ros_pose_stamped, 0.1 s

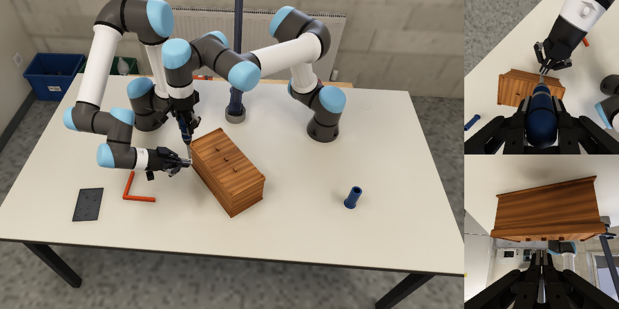R 463 -157 212, -35 78 -52, -91 -42 -1, 2. L 451 -133 396, 1 -1 -100, -63 -78 0, 34. Camera 1195 72 1197, -62 -5 -78, -8 100 0
right_pose: {position: {x: 0.4628, y: -0.1574, z: 0.2122}, orientation: {x: -0.734, y: 0.468, z: 0.412, w: 0.268}}
right_gripper: {position: 0.0017}
left_pose: {position: {x: 0.4508, y: -0.1327, z: 0.3956}, orientation: {x: 0.944, y: -0.331, z: 0.006, w: 0.003}}
left_gripper: {position: 0.0336}

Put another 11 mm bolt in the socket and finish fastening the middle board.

right_pose: {position: {x: 0.4629, y: -0.1573, z: 0.2120}, orientation: {x: -0.734, y: 0.468, z: 0.412, w: 0.268}}
right_gripper: {position: 0.0004}
left_pose: {position: {x: 0.4519, y: -0.1326, z: 0.3906}, orientation: {x: 0.935, y: -0.356, z: 0.006, w: 0.003}}
left_gripper: {position: 0.0240}
